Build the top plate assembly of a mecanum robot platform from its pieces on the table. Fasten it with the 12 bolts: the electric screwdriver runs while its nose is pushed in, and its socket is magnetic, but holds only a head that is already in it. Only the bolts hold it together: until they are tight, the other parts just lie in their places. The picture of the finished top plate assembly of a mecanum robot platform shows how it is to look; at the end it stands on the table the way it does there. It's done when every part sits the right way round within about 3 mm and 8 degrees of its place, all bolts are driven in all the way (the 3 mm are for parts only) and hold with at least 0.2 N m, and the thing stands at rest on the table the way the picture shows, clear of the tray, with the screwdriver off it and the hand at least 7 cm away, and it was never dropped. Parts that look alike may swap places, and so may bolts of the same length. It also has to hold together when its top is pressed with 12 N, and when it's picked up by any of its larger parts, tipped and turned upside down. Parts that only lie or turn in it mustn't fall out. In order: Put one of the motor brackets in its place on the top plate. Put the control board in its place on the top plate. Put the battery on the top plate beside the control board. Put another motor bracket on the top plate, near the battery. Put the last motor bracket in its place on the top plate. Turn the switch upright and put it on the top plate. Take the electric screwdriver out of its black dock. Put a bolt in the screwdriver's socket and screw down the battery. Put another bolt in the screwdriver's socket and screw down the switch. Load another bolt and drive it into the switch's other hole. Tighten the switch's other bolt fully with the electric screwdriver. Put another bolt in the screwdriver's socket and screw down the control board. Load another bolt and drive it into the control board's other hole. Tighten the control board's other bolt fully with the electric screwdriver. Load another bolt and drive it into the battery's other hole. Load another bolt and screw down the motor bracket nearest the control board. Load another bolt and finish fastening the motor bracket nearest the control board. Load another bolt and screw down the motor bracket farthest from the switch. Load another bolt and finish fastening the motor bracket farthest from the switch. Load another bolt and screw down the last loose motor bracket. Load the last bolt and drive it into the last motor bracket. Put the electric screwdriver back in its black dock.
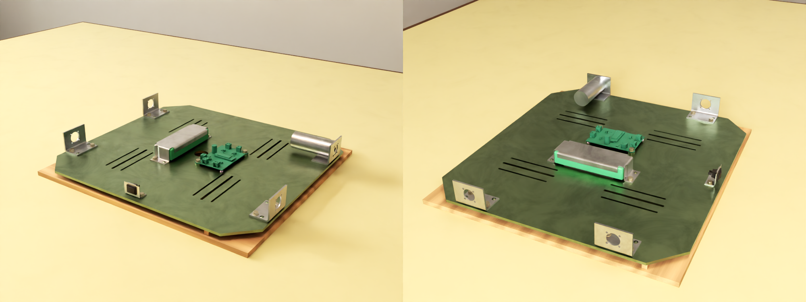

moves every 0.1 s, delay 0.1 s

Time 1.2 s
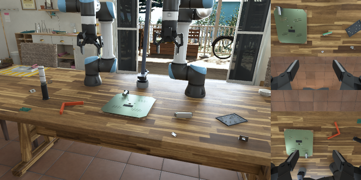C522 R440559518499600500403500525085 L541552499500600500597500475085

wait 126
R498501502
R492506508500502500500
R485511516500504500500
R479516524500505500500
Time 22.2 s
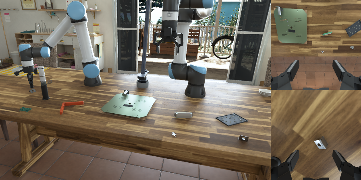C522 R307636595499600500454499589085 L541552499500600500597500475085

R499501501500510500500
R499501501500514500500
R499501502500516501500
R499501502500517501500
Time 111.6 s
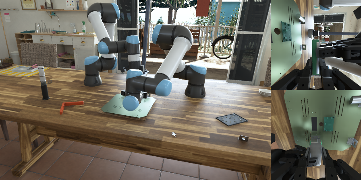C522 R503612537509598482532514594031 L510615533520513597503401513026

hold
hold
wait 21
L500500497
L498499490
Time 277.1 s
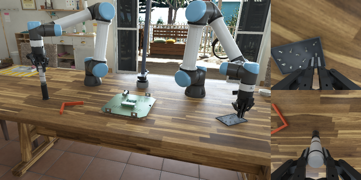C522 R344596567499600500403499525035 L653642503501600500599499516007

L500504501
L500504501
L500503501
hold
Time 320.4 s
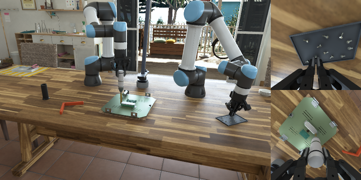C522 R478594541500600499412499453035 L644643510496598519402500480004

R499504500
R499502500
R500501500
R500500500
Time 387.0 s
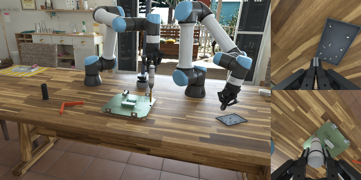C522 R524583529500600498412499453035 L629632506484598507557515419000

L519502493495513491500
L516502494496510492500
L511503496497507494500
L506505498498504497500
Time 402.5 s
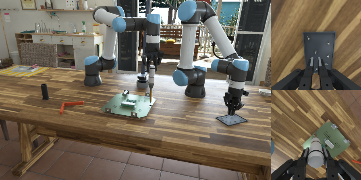C522 R524583529500600498412499453035 L639637503501600500538499407010

hold
hold
hold
hold
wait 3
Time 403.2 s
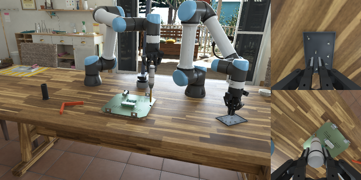C522 R524583529500600498412499453035 L639637503501600500538499407010

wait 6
L500500500500500500503
R498503503 L500501500499501503500
R496508507 L501503501497502507497
R497512507 L502504502496503512500
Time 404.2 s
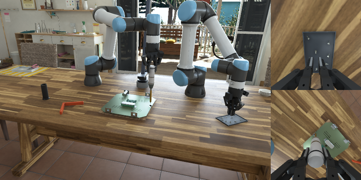C522 R524584529500600498412499453035 L639638503499600499537500407013

R499512504 L502505502495504515500
R500510502 L503505501495504515500
R501506501 L502506501495504514500
R501505501 L502505501496503511500
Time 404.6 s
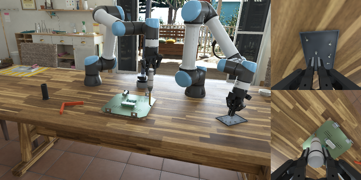C522 R523589531500600498412499453035 L640640503480598493532500405006

R500503500 L501504501498502507500
R500502500 L501503501499501504500
R500501500 L501505501
L501505500
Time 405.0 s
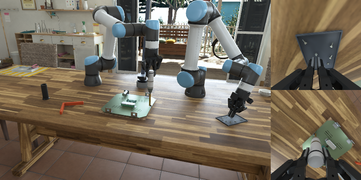C522 R524591531500600498412499453035 L640642504468594490529500404006

L501505499
hold
hold
L500502500
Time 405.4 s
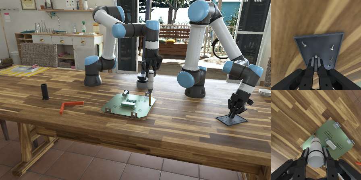C522 R524591531500600498412499453035 L641643504467594490529500404006

hold
hold
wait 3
R500500500
hold
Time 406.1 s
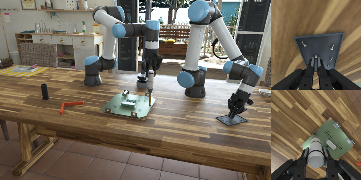C522 R524591531500600498412499453035 L641643504467594490529500404006

hold
hold
hold
hold
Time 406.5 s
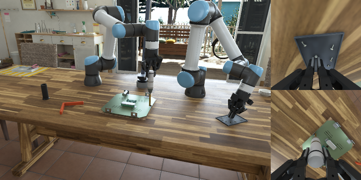C522 R524591531500600498412499453035 L641643504467594490529500404006

hold
R500501500
hold
R500502500
hold
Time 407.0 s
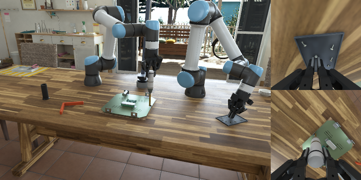C522 R524591531500600498412499453035 L641643504467594490529500404006

hold
hold
hold
hold
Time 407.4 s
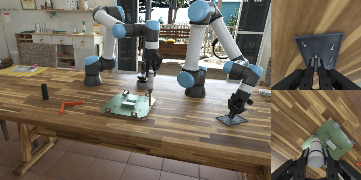C522 R524591531500600498412499453035 L641643504467594490529500404006

R500501500
R499500500
hold
hold
R499500500
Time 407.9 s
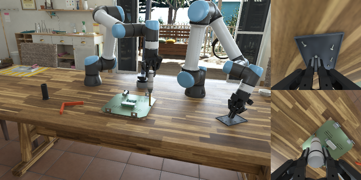C522 R523591531500600498412499453035 L641643504467594490529500404006

hold
R498500500
R498500501
R498500501
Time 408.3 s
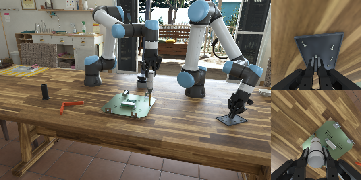C522 R523591531501600498412500453035 L641643504467594490529500404006

hold
hold
R500499500
R500500500
R500501500
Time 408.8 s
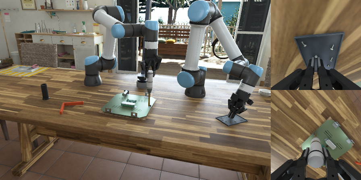C522 R522592532500600498412499453035 L641643504467594490529500404006

hold
R500500500
hold
hold
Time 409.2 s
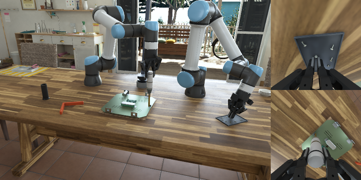C522 R522592532500600498412499453035 L641643504467594490529500404006

hold
hold
hold
hold
hold
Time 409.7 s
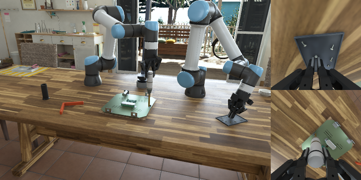C522 R522592532500600498412499453035 L641643504467594490529500404006

hold
hold
hold
hold
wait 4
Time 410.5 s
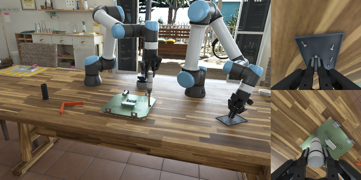C522 R522592532500600498412499453035 L641643504467594490529500404006

hold
hold
hold
hold
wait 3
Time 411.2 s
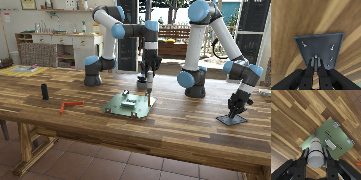C522 R522592532500600498412499453035 L641643504467594490529500404006

hold
hold
hold
hold
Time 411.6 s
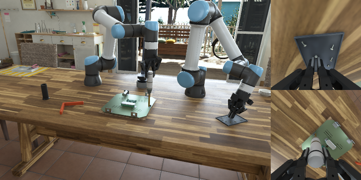C522 R522592532500600498412499453035 L641643504467594490529500404006

hold
hold
hold
hold
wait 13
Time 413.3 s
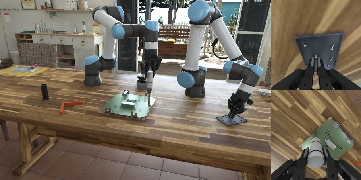C522 R522592532500600498412499453035 L641643504467594490529500404006

R500501500
R500503500
R500504500
R500504500
R500504500
R500504501
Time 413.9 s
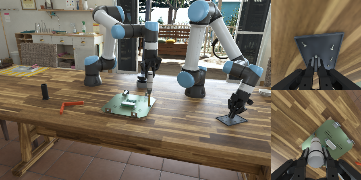C522 R522593532500600498412499453035 L641643504467594490529500404006

R500504501
R500504501
R500505501
hold
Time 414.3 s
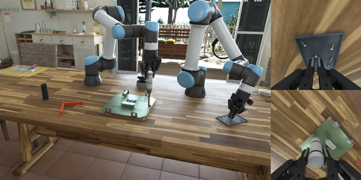C522 R522593532499600497412498453035 L641643504467594490529500404006

hold
R500505500
hold
R500505499
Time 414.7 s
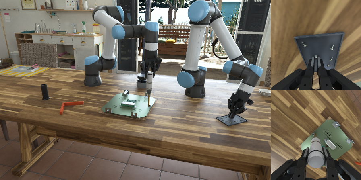C522 R522593532499600497412498453034 L641643504467594490529500404006

hold
R501505500
R500507501
R500504501500500500500
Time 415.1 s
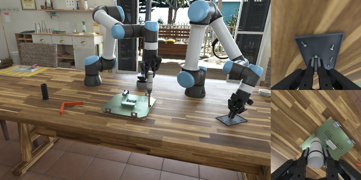C522 R522593532500600498412499452035 L641643504467594490529500404006

hold
hold
R500505501
hold
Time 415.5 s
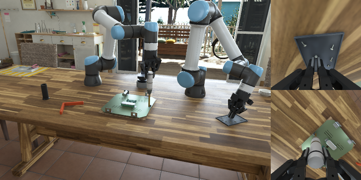C522 R522593532500600498412499452035 L641643504467594490529500404006

hold
R500505500
hold
hold
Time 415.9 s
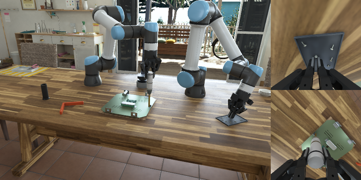C522 R522594532500600498412499452035 L641643504467594490529500404006

R499505500
hold
hold
R500505501
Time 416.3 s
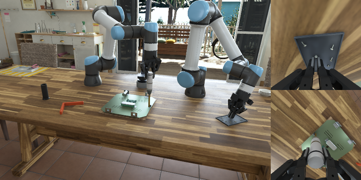C522 R522594532501600498412500452035 L641643504467594490529500404006

hold
hold
hold
hold
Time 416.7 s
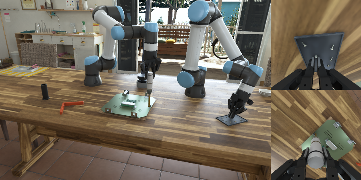C522 R522594532501600498412499452035 L641643504467594490529500404006

hold
hold
hold
R500505500
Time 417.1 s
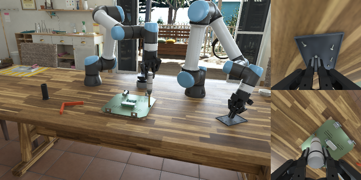C522 R522594532501600498412499452035 L641643504467594490529500404006

hold
R500505501
R499505501
hold
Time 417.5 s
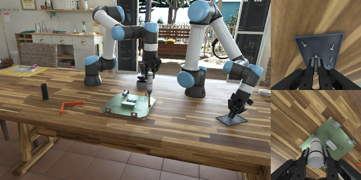C522 R522594532500600498412499452035 L641643504467594490529500404006

hold
R500505500
hold
R500506501
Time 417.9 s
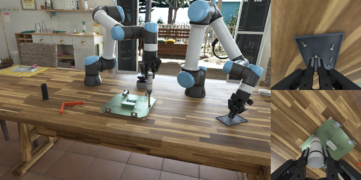C522 R522595532501600498412500452035 L641643504467594490529500404006

hold
hold
hold
hold
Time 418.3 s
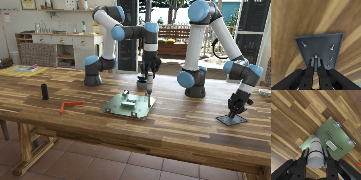C522 R522595532500600498412499452035 L641643504467594490529500404006

hold
hold
hold
hold
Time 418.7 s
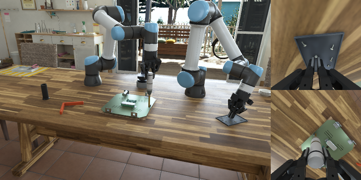C522 R522595532500600498412499452035 L641643504467594490529500404006

R500504500
R500503500 L501501500500500500495
R500501500
R500500500
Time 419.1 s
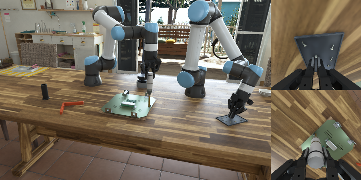C522 R522594532500600498412499452035 L641643504467594490529500404002

R500500500
R501500500
R501500500
hold
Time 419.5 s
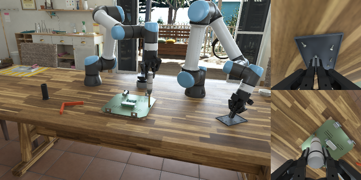C522 R522594532500600498412499452035 L641643504467594490529500404001

L499499500
R500500500 L499497500
L500495500
L500494500
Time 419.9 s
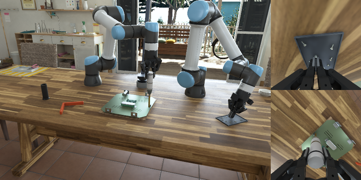C522 R523594532500600498412499452035 L641642504467594490529500404001

L500496500
L500498500
hold
hold
